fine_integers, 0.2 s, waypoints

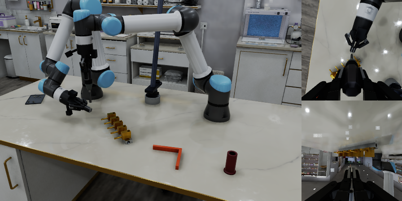R 420 -208 97, 0 95 -32, -100 0 -3, 3. L 422 -185 290, -1 0 -100, -95 -31 1, 34. Camera 1453 546 674, -86 -33 -39, -36 93 1
42049,-20841,9670,-14583,14259,10163,263,42229,-18472,28990,25395,-18459,-97,3378

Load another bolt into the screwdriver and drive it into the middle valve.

41973,-20337,9660,-14433,14366,10383,112,42228,-18453,28979,25402,-18449,-96,0
